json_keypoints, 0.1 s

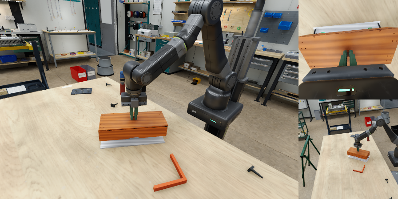R 600 -166 133, 0 2 -100, -84 55 1, 7. Base. Camera 979 291 552, -64 -61 -48, -72 69 7
{"arm": {"points": [599.1, -168.3, 253.2, 610.9, -173.4, 133.2, 588.3, -158.6, 133.4]}, "base": [0.0, 0.0, 0.000]}

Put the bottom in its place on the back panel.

{"arm": {"points": [599.7, -168.5, 250.6, 608.7, -171.8, 130.5, 592.0, -160.8, 130.7]}, "base": [0.0, -0.2, 0.000]}
